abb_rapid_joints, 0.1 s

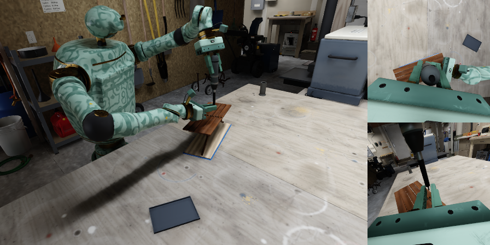R joints 90 37 -99 105 -17 -24 -71, 607 6 193, 63 76 -16, 77 -64 0, 12. L joints 118 13 -79 70 124 -105 52, 619 9 357, 31 -26 -92, -64 -77 0, 31. Torso joints 242. Base. Camera 782 -847 601, -30 82 -48, 95 31 -6
T_ROB_R: MoveAbsJ [90.0,36.7,-99.4,104.9,-17.3,-23.6,-70.8], vmax, fine, tool0;
T_ROB_R: g_MoveTo 12.0;
T_ROB_L: MoveAbsJ [117.7,12.7,-78.5,69.5,124.5,-104.5,52.0], vmax, fine, tool0;
T_ROB_L: g_MoveTo 31.1;
Set_torso [242.1];
Set_base [0.0,0.0,0.0];

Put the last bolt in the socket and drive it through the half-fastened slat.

T_ROB_R: MoveAbsJ [90.0,36.7,-99.4,104.9,-17.2,-23.5,-70.8], vmax, fine, tool0;
T_ROB_L: MoveAbsJ [118.0,12.7,-78.4,69.3,124.8,-104.8,52.0], vmax, fine, tool0;
T_ROB_L: g_MoveTo 0.0;
